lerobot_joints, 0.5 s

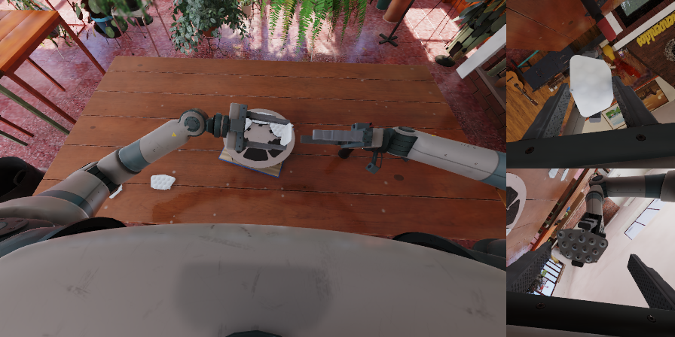R joints 48 69 -80 116 -5 43 120, 432 -149 270, 0 100 1, -50 0 87, 120. L joints 32 35 -53 122 -87 38 -70, 445 -73 258, 0 -99 -17, 89 -8 45, 66. Torso joints 761. Base. Camera 115 2 704, 43 2 -90, 5 -100 0
{"right_j1.pos": 47.6, "right_j2.pos": 69.4, "right_j3.pos": -80.1, "right_j4.pos": 116.4, "right_j5.pos": -4.5, "right_j6.pos": 43.2, "right_j7.pos": 120.0, "right_grip.pos": 94, "left_j1.pos": 32.3, "left_j2.pos": 35.4, "left_j3.pos": -52.8, "left_j4.pos": 122.4, "left_j5.pos": -86.6, "left_j6.pos": 37.8, "left_j7.pos": -69.6, "left_grip.pos": 51, "t1.pos": 760.6, "forward.pos": 0.0, "left.pos": 0.0, "turn_left.pos": 0.0}

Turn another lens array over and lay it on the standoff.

{"right_j1.pos": 47.5, "right_j2.pos": 70.2, "right_j3.pos": -79.9, "right_j4.pos": 115.8, "right_j5.pos": -4.3, "right_j6.pos": 44.7, "right_j7.pos": 119.9, "right_grip.pos": 94, "left_j1.pos": 51.3, "left_j2.pos": 33.1, "left_j3.pos": -64.6, "left_j4.pos": 122.9, "left_j5.pos": -108.0, "left_j6.pos": 67.2, "left_j7.pos": -28.9, "left_grip.pos": 43, "t1.pos": 760.6, "forward.pos": 0.0, "left.pos": 0.0, "turn_left.pos": 0.0}
